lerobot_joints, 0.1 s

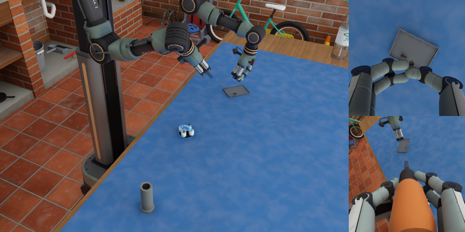R joints 13 1 104 47 -107 49, 476 -82 315, 3 68 -73, 87 -38 -32, 21, tips 0 -19 145, 12 20 146, -12 18 146. L joints 28 5 51 5 -88 -110, 510 273 84, -17 -3 -98, 29 95 -8, 0, tips 0 6 129, 12 -5 130, -12 -4 130. Torso joints 889. Base. Camera 959 -1062 924, -41 68 -61, 85 52 1
{"right_j1.pos": 12.7, "right_j2.pos": 0.9, "right_j3.pos": 103.9, "right_j4.pos": 46.6, "right_j5.pos": -107.1, "right_j6.pos": 48.8, "right_grip.pos": 17, "right_thumb_x.pos": 0.0, "right_thumb_y.pos": -19.3, "right_thumb_z.pos": 145.1, "right_index_x.pos": 11.5, "right_index_y.pos": 20.1, "right_index_z.pos": 146.1, "right_middle_x.pos": -11.5, "right_middle_y.pos": 17.9, "right_middle_z.pos": 146.4, "left_j1.pos": 27.6, "left_j2.pos": 4.6, "left_j3.pos": 50.7, "left_j4.pos": 5.4, "left_j5.pos": -88.0, "left_j6.pos": -110.3, "left_grip.pos": 0, "left_thumb_x.pos": 0.0, "left_thumb_y.pos": 6.1, "left_thumb_z.pos": 128.7, "left_index_x.pos": 11.5, "left_index_y.pos": -5.0, "left_index_z.pos": 129.9, "left_middle_x.pos": -11.5, "left_middle_y.pos": -3.8, "left_middle_z.pos": 129.8, "t1.pos": 888.5, "forward.pos": 0.0, "left.pos": 0.0, "turn_left.pos": 0.0}

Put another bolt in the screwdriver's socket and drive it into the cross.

{"right_j1.pos": 12.7, "right_j2.pos": 0.9, "right_j3.pos": 104.1, "right_j4.pos": 46.6, "right_j5.pos": -107.2, "right_j6.pos": 49.0, "right_grip.pos": 5, "right_thumb_x.pos": 0.0, "right_thumb_y.pos": 3.7, "right_thumb_z.pos": 134.2, "right_index_x.pos": 11.5, "right_index_y.pos": -0.9, "right_index_z.pos": 138.0, "right_middle_x.pos": -11.5, "right_middle_y.pos": 1.0, "right_middle_z.pos": 139.5, "left_j1.pos": 33.4, "left_j2.pos": 3.1, "left_j3.pos": 43.1, "left_j4.pos": 8.1, "left_j5.pos": -93.5, "left_j6.pos": -88.6, "left_grip.pos": 0, "left_thumb_x.pos": 0.0, "left_thumb_y.pos": 5.0, "left_thumb_z.pos": 128.3, "left_index_x.pos": 11.5, "left_index_y.pos": -3.0, "left_index_z.pos": 128.9, "left_middle_x.pos": -11.5, "left_middle_y.pos": -3.0, "left_middle_z.pos": 129.4, "t1.pos": 888.6, "forward.pos": 0.1, "left.pos": -0.1, "turn_left.pos": 0.0}
